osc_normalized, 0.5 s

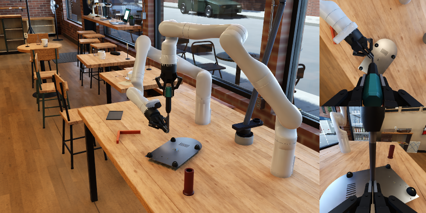R 434 -112 880, -17 92 -36, 98 18 0, 2. L 430 -90 1084, 0 0 -100, -88 47 0, 27. Camera 1146 1254 1576, -42 -84 -35, -90 44 0

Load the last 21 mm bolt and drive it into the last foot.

[0.004, -0.043, 0.000, 0.000, 0.000, 0.000, 0.58, 0.000, 0.000, 0.000, 0.000, 0.000, 0.000, 0.59]
